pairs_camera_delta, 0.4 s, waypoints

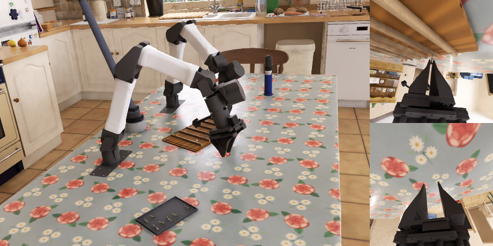R 133 95 1239, 40 90 16, 61 -39 69, 30. L 170 -11 1543, -2 92 -39, 100 -2 -10, 6. Camera 1389, -7 -92 -38

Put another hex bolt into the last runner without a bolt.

R: position x=-66 y=+57 z=-127 rotation rx=+3.5 ry=+1.0 rz=+11.0 | L: position x=+0 y=+0 z=+0 rotation rx=+0.1 ry=+0.0 rz=+0.0 grip=-2
